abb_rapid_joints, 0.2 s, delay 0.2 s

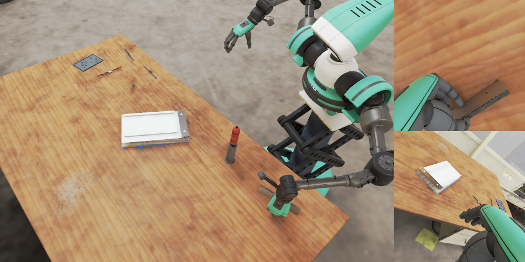R joints 64 134 -32 140 115 -53 23, 355 -348 282, 0 0 -100, 100 0 0, 96, tips 15 -12 123, 21 106 124, 4 106 125, -13 107 122, -28 104 102. L joints 82 65 -80 83 90 -87 49, 478 350 22, -62 -39 -69, -58 -36 73, 11, tips 15 -27 124, 16 -62 124, 7 -44 66, -10 -42 58, -22 -41 53. Torso joints 181. Base. Camera 1077 796 1115, -28 -61 -74, -93 36 6
T_ROB_R: MoveAbsJ [64.4,134.1,-31.7,139.5,114.6,-53.3,22.6], vmax, fine, tool0;
T_ROB_R: g_MoveTo 96.0;
T_ROB_R: Set_thumb [14.9,-12.0,123.1];
T_ROB_R: Set_index [21.1,105.6,124.2];
T_ROB_R: Set_middle [3.9,106.2,125.3];
T_ROB_R: Set_ring [-12.6,106.7,121.6];
T_ROB_R: Set_little [-28.2,104.4,102.2];
T_ROB_L: MoveAbsJ [81.8,64.5,-79.8,82.7,90.1,-87.5,49.4], vmax, fine, tool0;
T_ROB_L: g_MoveTo 10.8;
T_ROB_L: Set_thumb [14.9,-27.0,124.5];
T_ROB_L: Set_index [15.5,-61.6,124.2];
T_ROB_L: Set_middle [6.9,-44.0,66.0];
T_ROB_L: Set_ring [-10.2,-41.6,58.1];
T_ROB_L: Set_little [-21.6,-40.8,53.1];
Set_torso [180.9];
Set_base [0.0,0.0,0.0];

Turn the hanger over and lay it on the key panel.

T_ROB_R: MoveAbsJ [64.4,134.1,-31.6,139.5,114.6,-53.4,22.6], vmax, fine, tool0;
T_ROB_L: MoveAbsJ [81.6,58.7,-79.4,70.5,95.4,-93.9,43.2], vmax, fine, tool0;
T_ROB_L: g_MoveTo 0.4;
T_ROB_L: Set_thumb [15.7,-36.3,122.4];
T_ROB_L: Set_index [16.5,-57.5,123.1];
T_ROB_L: Set_middle [6.8,-44.0,65.5];
T_ROB_L: Set_ring [-10.4,-41.8,57.9];
T_ROB_L: Set_little [-21.2,-40.8,53.0];
